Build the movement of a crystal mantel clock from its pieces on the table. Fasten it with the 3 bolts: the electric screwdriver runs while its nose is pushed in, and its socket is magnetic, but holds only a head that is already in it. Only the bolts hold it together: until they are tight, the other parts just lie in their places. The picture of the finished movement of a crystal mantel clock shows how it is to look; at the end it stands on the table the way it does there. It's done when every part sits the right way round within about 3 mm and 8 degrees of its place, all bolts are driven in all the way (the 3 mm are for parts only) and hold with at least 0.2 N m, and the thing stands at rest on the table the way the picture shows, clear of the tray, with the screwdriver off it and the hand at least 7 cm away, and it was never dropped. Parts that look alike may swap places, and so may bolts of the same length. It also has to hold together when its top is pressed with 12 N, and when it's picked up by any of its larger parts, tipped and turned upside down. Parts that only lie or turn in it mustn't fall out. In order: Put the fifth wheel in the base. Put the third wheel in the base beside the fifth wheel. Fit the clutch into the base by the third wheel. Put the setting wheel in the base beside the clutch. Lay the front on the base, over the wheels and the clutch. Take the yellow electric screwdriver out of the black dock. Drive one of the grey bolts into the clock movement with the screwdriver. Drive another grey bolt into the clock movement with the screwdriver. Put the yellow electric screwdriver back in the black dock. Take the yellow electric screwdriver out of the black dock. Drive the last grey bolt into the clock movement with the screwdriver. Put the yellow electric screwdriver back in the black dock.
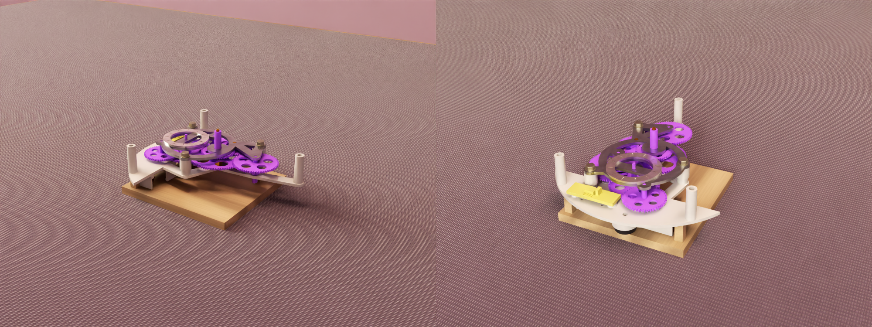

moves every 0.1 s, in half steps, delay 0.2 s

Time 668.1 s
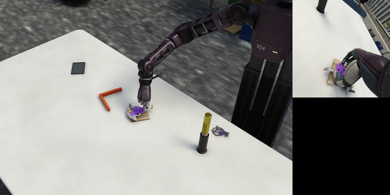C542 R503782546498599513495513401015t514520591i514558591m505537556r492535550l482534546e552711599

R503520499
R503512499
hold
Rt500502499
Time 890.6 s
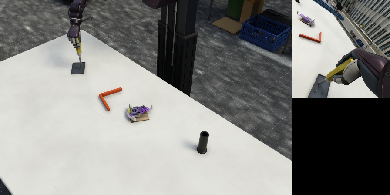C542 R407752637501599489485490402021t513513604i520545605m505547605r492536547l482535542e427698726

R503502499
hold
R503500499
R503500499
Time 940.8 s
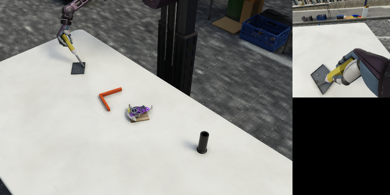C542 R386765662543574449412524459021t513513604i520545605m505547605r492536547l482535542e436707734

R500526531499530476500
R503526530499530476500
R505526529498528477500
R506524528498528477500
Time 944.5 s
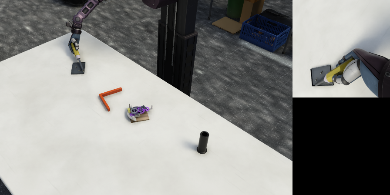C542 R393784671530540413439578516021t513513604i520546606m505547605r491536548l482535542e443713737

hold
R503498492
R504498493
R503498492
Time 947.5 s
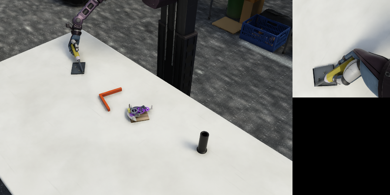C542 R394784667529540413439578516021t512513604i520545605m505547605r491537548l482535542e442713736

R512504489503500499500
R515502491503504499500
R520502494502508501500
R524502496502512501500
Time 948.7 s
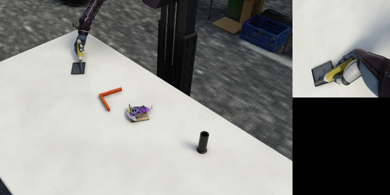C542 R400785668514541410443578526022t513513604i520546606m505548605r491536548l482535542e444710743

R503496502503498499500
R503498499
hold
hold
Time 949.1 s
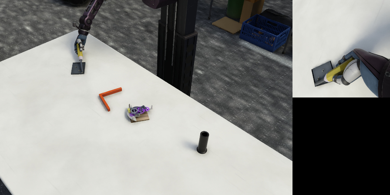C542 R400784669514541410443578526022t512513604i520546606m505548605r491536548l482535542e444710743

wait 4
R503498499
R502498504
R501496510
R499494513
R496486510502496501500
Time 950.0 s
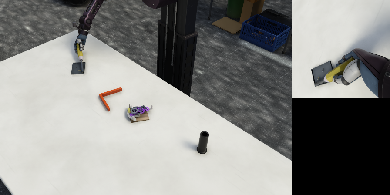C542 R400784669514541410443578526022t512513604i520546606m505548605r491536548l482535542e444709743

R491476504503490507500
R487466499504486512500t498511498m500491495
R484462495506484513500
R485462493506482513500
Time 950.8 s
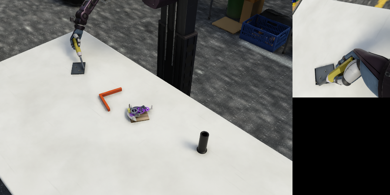C542 R396776671522547414432570521021t509512604i520545605m506548605r492536547l482535542e442704746

R488478485504484512500t503512499
R491478485503484514500
R489478484503484514500t503512498
R491480485503482514500t503512498
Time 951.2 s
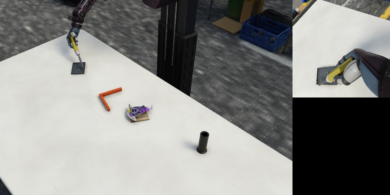C542 R393772668527551419424563514021t510513604i520545605m506548605r492536547l482535542e440703744

R490480482503482514500t504512498
R492480483503484514500
R492480483504484512500
R492480483504484512500
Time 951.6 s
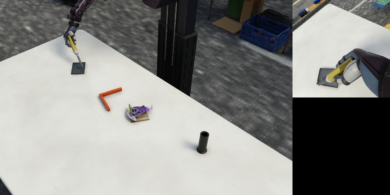C542 R391769665531556423417555506021t511513604i520545605m506548605r492536547l482535542e439703743

R492482483503484514500
R494482482503484514500e489492488
R494482482502482513500
R494480482503482511500
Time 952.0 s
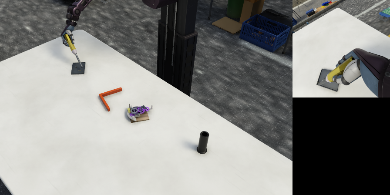C542 R389765662534561429412547498021t512513604i520545605m506548605r492536547l482535542e437702740

R493482481504482512500
R493482481503484514500
R496482481503484514500
R496482481503484514500
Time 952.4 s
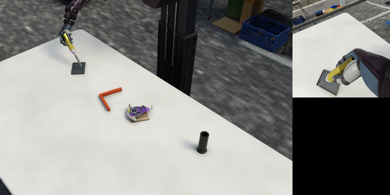C542 R387762659537566434409540488021t513513604i520545605m506548605r492536547l482535542e435701738

R497484482504482512500
R497484482503482511500
R497484482502482513500
R497484482502484513500
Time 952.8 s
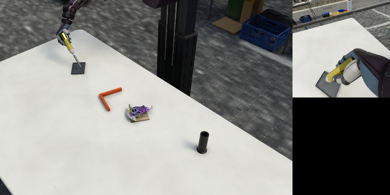C542 R386760656538571440408531479021t513513604i520545605m506548605r492536547l482535542e433701735

R497484482504484512500
R498484480504482512500
R497484479502482513500t502512498
R497486482502482513500
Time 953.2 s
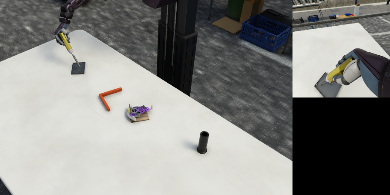C542 R385757653538575446408524468021t513513604i520545605m506548605r492536547l482535542e432701733

R497486482503484511500
R497484482504484512500
R500486481503482514500
R502486482503482514500
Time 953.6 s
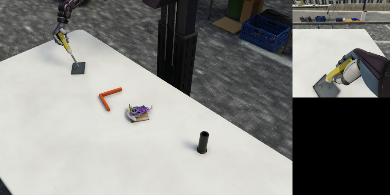C542 R383755649538579452411517458021t513512604i520545605m506547605r492536547l482535542e430701729

R502488482502482513500m499491496
R500488481503482511500
R500486481503482511500
R502486482503482511500
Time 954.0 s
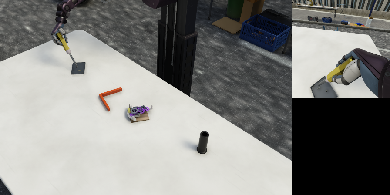C542 R383753646536584459416510447021t513512604i520545605m506547605r492536547l482535542e429701726

R503488483502484513500
R502488485502484513500
R502488485503482511500
R502488485503482511500
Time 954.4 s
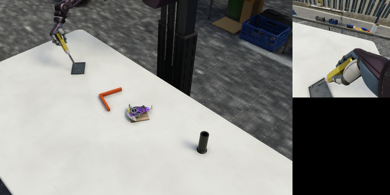C542 R383752642534587464422505438021t514512604i520545605m506547605r492536547l482535542e428701723

R502488485502482513500
R504488486502482513500
R506488487503482511500
R505490484503480514500
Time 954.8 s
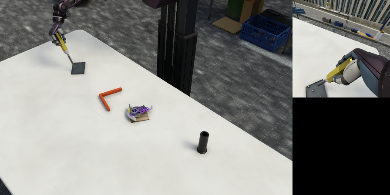C542 R382750640531590469430500429021t514512604i520545605m506547605r492536547l482535542e427701720

R507488481503474518500i499496499
R509486478505468522500
R514486478504464524500
R518490478504464524500t500513498
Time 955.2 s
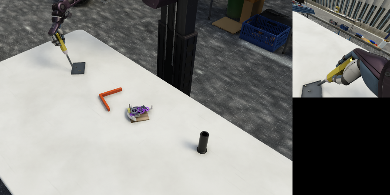C542 R383749637526593475441495419021t514512604i520545605m506547605r492536547l482535542e426700717

R522492483505464522500i499496498
R526494485505464522500
R531498488502464523500t499513498
R530500493502470520500e499498506
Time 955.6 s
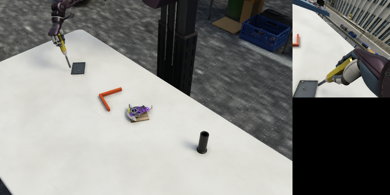C542 R385747633515597483464490407021t514512604i520545606m506547605r492536547l482535542e425700714

R520500498503482511500
hold
hold
hold
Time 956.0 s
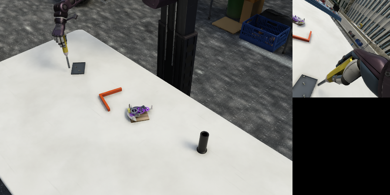C542 R389747632506599487485488402021t514512604i520545605m506547605r492536547l482535542e425700714

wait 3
R503496499499500502500
Ri499497499
hold
Rt499513498
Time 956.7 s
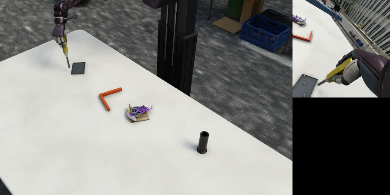C542 R389747632506599487485488402021t514512604i520545605m506547605r492536547l482535542e425700714

hold
hold
hold
hold
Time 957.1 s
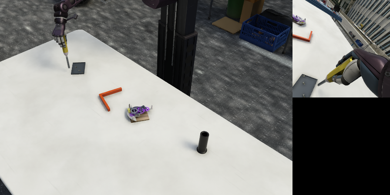C542 R389747632505599487485488402022t513512604i520545605m506547605r492536547l482535542e425700714

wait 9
Rt499513498
hold
hold
hold
hold
hold
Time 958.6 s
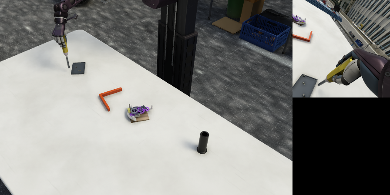C542 R389747632505599487485488402022t513512604i520545605m506547605r492536547l482535542e425700714

hold
hold
hold
hold
Rm499491495
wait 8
Ri500496499
hold
hold
Ri499497499
hold
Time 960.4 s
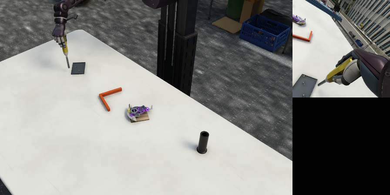C542 R389747632505599487485488402021t513512604i521545606m506547605r492536547l482535542e425700714

hold
Rt500513498
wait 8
Rt501513499
hold
hold
Rt500513498
Rt500513498
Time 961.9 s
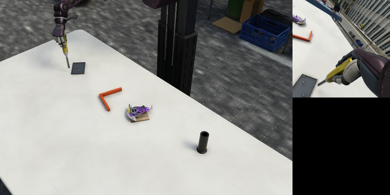C542 R389747632505599487485488402021t513512605i520545606m506547605r492536547l482535542e425700714

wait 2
R506498499
R518500494
R531502488
R543502484m498492496
R549502481501500503500
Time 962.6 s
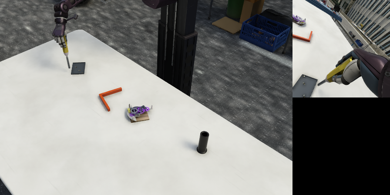C542 R390748631505599487485488402021t513512605i520545606m506547605r492536547l482535542e425700715

R552502481
R549502481m500492496
R544504483
R537506486502500501500
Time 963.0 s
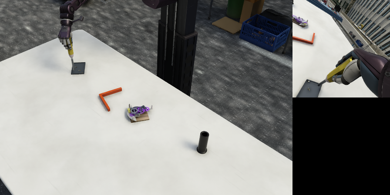C542 R399749628504599487485488402021t513512605i520545606m504547605r492536547l482535542e426701716

R525508490
R516508493
R508506498
hold
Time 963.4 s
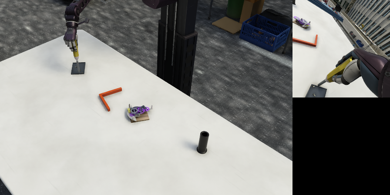C542 R405750625504599488485489402021t513512605i520545606m505547605r492536547l482535542e427703715

hold
Rt499513498
hold
hold
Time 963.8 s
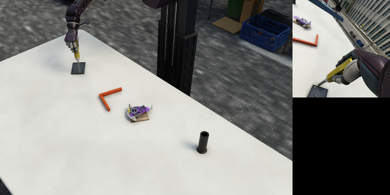C542 R406752625504599488485489402021t513512605i520545606m505547605r492536547l482535542e427704715

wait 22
Rt499512498
hold
hold
Rm500493497
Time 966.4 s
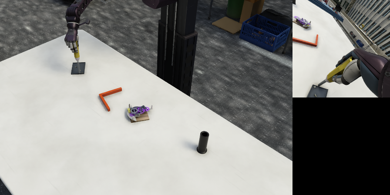C542 R406752625504599488485489402021t513512605i520545606m505547605r492536547l482535542e427704715

Rt499513498
hold
Rm499492496
hold
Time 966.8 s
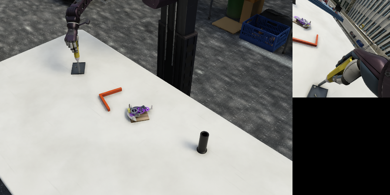C542 R406752625504599488485489402021t512512605i520545606m505547606r492536547l482535542e427704715

Rt501512498
hold
Ri499496498
hold
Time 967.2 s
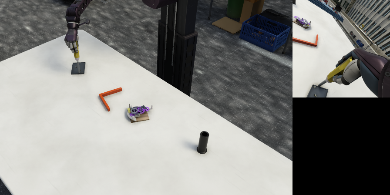C542 R406752625504599488485489402021t512513604i520545606m504547606r492536547l482535542e427704715

Rt500512498
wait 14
R506498501
R508498505
R510498506
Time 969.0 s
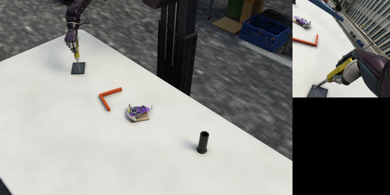C542 R406752625504599488485489402021t512513604i520545605m504547606r492536547l482535542e427704715

R510496506
R511496505
R511498505
R511500505t499512498
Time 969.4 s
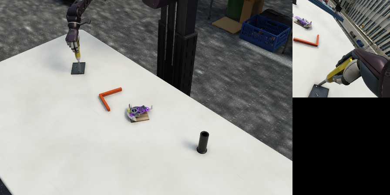C542 R407752626504599488485489402021t512513604i520545605m504547606r492536547l482535542e428704717

R510500504i499496499
R508502503
R504502500
R502502501
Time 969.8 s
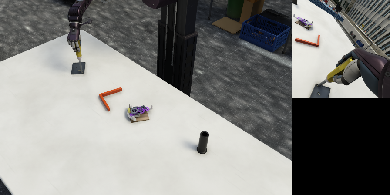C542 R409752627504599488485489402021t512512604i520545605m504547606r492536547l482535542e428704718

Rt500513498
R502500501
R503500499
R503500499
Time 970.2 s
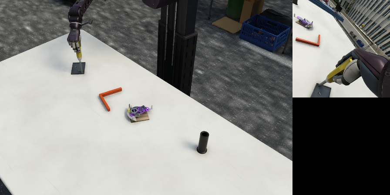C542 R409753627504599488485489402021t512512604i520545606m504547606r492536547l482535542e428704718

R504500500
R504502500
R503496499
Rt501512498
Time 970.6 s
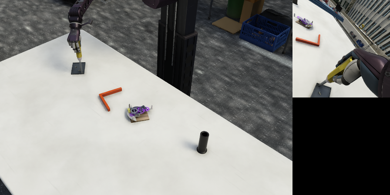C542 R409753627504599488485489402021t512512604i520545606m504547606r492536547l482535542e428705718

hold
hold
hold
hold
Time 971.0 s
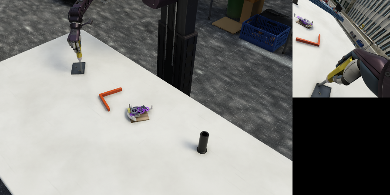C542 R409753627504599488485489402021t512512604i520545606m504547605r492536547l482535542e428704718

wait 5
R503498499
hold
R506498499i499495498
hold
R503500502
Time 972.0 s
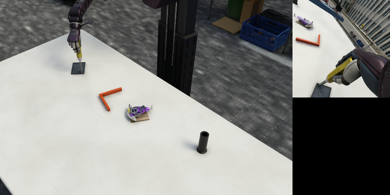C542 R409753627504599488485489402021t512512604i520545606m504547605r492536547l482535542e428705718

Rt500513498
R499498502
R498498499
R500498496
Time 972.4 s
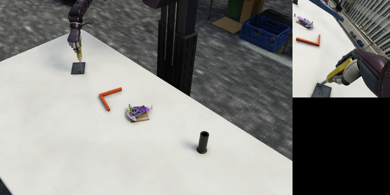C542 R409753628504599488485489402021t512512604i520544605m504547605r492536547l482535542e428705718

hold
R506498499
hold
R503498502i498496498
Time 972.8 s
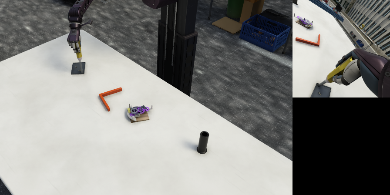C542 R409753627504599488485489402021t512512604i520544605m504547605r492536547l482535542e428705718

hold
hold
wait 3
Rm501492495e514524500
hold
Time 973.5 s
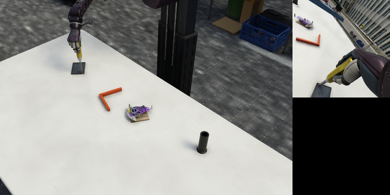C542 R409753627504599488485489402021t512512604i519545605m504547605r492536547l482535542e428705718

Rm500492496
hold
R501498506
R498496515
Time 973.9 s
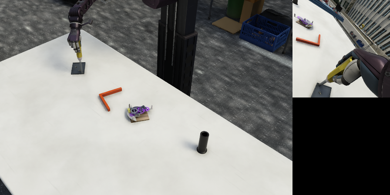C542 R409753627504599488485489402021t512512604i519545605m506547605r492536547l482535542e430708718

R495496523
R494498525
R496498526
R496498526
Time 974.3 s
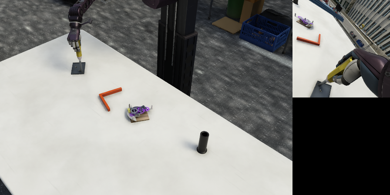C542 R408753630504599488485489402021t512512604i519545605m505547605r492536547l482535542e430707720

R498496527
R498496527
R496496526
R496496526
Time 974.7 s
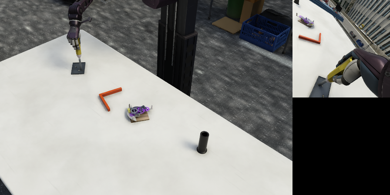C542 R407753635504599488485489402021t512512604i519545605m505547605r492536547l482535542e431706725

R496498526
R496498526
R497498524
R497496524
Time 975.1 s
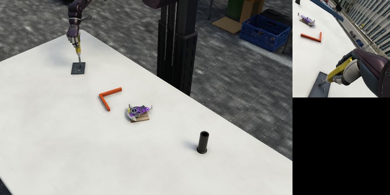C542 R406753641504599488485489402021t512512604i519545605m505547605r492536547l482535542e432704729

R498496522
R497498520
R500498512
hold
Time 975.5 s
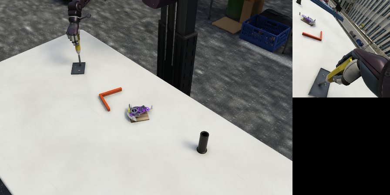C542 R405753645504599488485489402021t512512604i519545605m505547605r492536547l482535542e432702733

hold
hold
hold
hold
